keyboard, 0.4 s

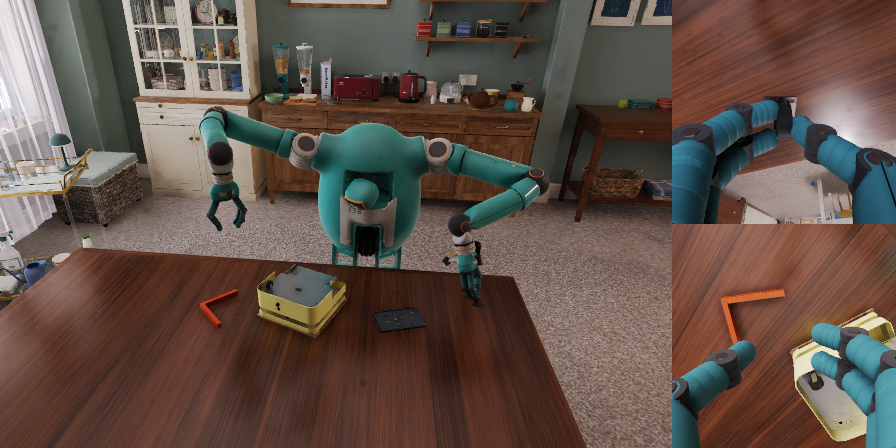R -338 649 1259, 0 100 0, 83 0 56, 40, tips 0 -29 145, 12 28 146, -12 27 147. L 449 834 1149, 29 93 -21, 58 0 81, 6, tips 0 12 145, 12 -11 146, -12 -11 146. Base. Camera 922, 0 46 89, 100 -1 0

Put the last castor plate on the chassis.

R> x1 L> r4 x6 index 0 1 -1
